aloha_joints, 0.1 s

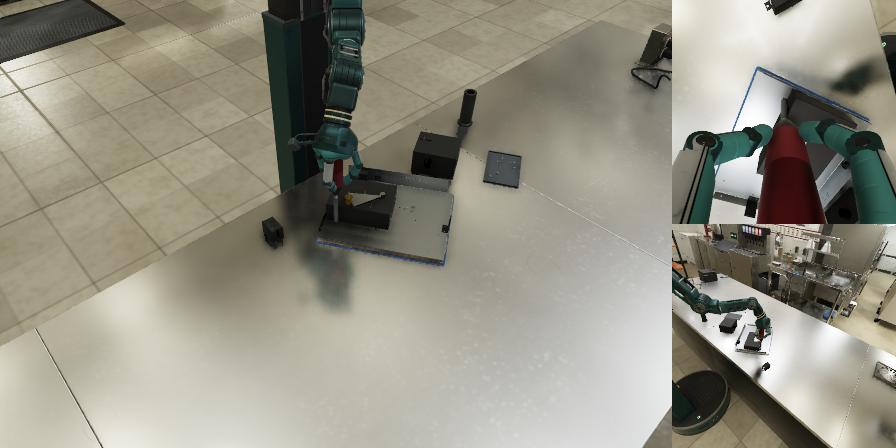R joints 43 30 71 -13 -65 -161, 445 -371 156, -4 3 -100, -49 87 4, 28, tips 0 -20 151, 21 12 152, -19 11 151. Torso joints 783. Base. Camera 1154 -1002 932, -54 48 -69, 67 74 0
[0.751, 0.516, 1.233, -0.223, -1.130, -2.804, 0.19, 0.000, -0.020, 0.151, 0.021, 0.012, 0.152, -0.019, 0.011, 0.151, 0.783, 0.000, 0.000, 0.000]

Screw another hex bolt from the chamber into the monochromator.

[0.751, 0.517, 1.224, -0.224, -1.123, -2.802, 0.09, -0.002, -0.001, 0.142, -0.014, 0.006, 0.133, 0.011, -0.012, 0.127, 0.783, 0.000, 0.000, 0.000]
